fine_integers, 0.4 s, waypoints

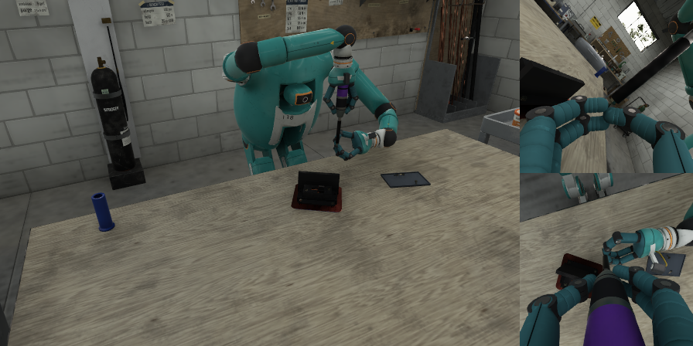R 439 -2 271, -3 4 -100, 21 98 3, 20, tips 0 -20 145, 12 16 146, -12 20 145. L 433 -6 129, -3 -100 3, -68 4 73, 0, tips 0 5 128, 12 -6 129, -12 -3 130. Base. Camera 1411 -722 664, -81 35 -47, 41 91 -3
43929,-183,27136,-3282,-30884,-516,2037,0,-1967,14486,1152,1580,14562,-1151,1981,14533,43257,-629,12897,14506,-5984,5665,0,0,514,12831,1152,-641,12948,-1151,-334,12972,0,0,0

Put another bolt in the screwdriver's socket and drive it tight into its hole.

43905,-194,27238,-3285,-30891,-507,577,0,786,13164,1152,-403,13659,-1152,-626,13321,43396,-348,12984,14506,-5986,5672,0,0,389,12760,1151,-497,12892,-1152,-122,12875,-1,2,1
